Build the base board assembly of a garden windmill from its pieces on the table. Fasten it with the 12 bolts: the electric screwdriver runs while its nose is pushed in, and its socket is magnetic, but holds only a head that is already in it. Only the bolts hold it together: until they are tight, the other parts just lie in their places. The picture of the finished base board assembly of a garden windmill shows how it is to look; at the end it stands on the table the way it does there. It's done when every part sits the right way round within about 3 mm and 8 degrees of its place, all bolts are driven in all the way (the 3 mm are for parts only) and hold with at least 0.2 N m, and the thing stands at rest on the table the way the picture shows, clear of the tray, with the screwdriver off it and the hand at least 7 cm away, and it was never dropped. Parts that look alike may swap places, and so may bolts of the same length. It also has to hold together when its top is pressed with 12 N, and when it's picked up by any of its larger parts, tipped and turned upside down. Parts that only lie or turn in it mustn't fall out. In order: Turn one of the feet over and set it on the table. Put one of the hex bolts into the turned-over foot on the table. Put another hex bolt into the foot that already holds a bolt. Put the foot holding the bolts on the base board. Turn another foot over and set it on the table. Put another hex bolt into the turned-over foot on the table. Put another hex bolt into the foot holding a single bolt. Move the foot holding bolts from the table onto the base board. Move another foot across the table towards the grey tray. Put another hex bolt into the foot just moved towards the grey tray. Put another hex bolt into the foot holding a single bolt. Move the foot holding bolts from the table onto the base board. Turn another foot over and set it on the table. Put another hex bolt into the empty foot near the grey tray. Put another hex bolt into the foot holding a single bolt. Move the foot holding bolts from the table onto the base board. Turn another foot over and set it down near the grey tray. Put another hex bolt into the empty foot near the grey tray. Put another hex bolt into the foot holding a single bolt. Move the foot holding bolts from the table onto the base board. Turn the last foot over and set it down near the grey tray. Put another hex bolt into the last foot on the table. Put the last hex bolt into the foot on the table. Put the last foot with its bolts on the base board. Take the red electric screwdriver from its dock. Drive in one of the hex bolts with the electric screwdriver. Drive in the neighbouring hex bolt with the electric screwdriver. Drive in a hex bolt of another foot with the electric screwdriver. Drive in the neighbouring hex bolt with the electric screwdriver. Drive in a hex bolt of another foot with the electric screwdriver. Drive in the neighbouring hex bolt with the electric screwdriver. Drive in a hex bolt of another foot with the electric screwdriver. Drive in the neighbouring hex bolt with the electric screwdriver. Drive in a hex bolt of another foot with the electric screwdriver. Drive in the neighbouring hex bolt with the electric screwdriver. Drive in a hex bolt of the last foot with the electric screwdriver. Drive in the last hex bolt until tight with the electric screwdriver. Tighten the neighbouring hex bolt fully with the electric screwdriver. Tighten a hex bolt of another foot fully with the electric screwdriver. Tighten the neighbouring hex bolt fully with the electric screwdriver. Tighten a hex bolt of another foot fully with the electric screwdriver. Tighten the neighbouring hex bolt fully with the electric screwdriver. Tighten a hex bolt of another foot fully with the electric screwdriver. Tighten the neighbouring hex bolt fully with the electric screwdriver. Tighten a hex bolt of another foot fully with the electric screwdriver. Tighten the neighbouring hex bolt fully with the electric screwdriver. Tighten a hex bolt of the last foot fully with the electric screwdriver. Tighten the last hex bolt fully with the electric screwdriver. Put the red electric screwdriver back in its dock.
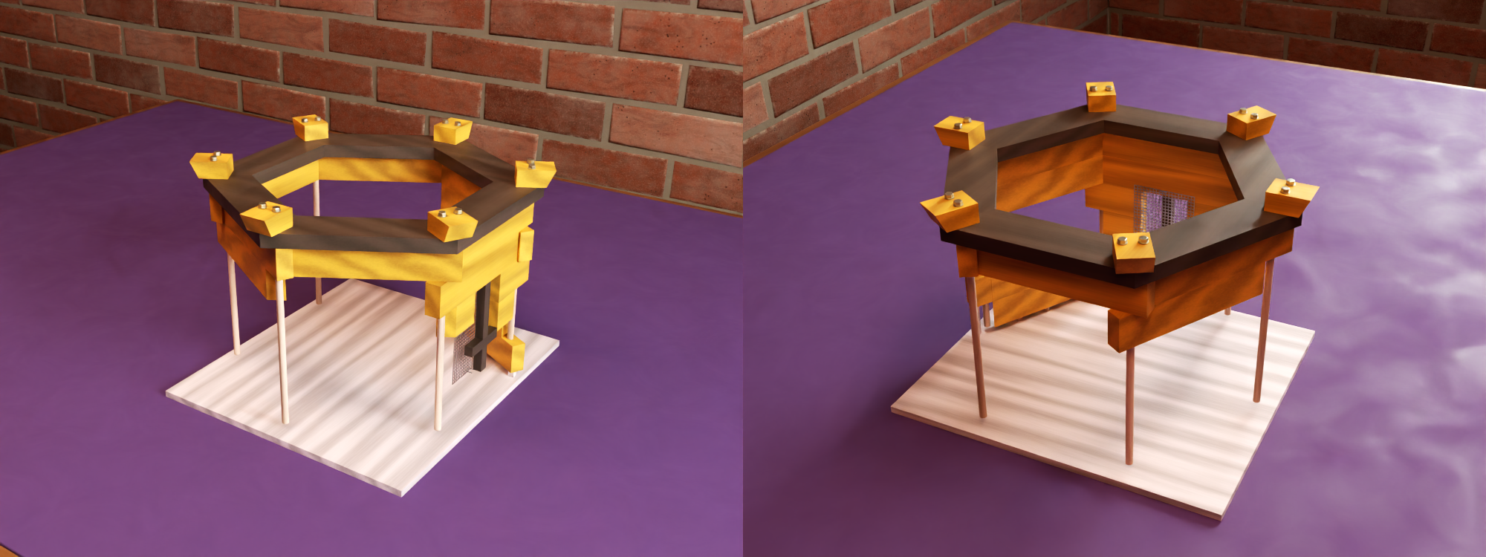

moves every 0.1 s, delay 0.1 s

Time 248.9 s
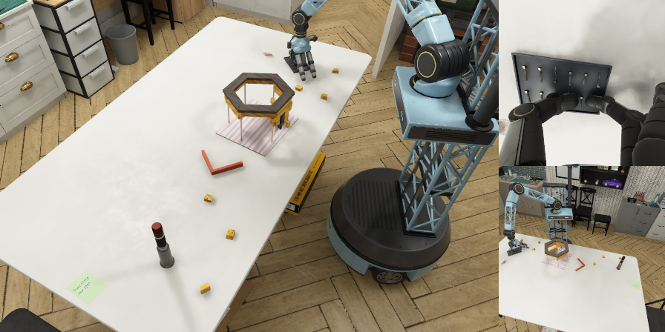C547 R565782691501600499537499407010t500482658i530624657m500515660r470625657e630626654

hold
Rt500504500m500495500
Rt500504500m500495500
Rt500504500m500496500
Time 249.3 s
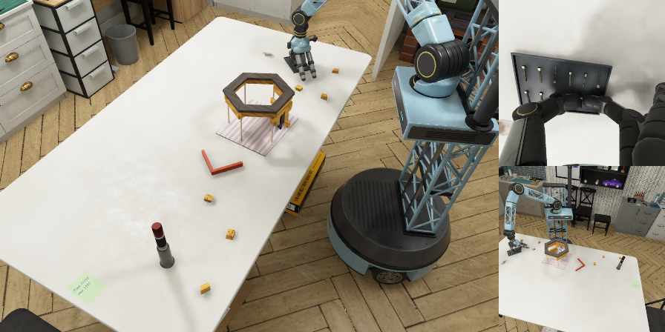C547 R565783691501600499537498407001t500487658i530624657m500511660r470625657e630626654

Rt500500499i500499501m500498498
Rt500500498i500494505m500497497r500497503
Ri500493506r500495504
Ri500492506m500498499r500494505
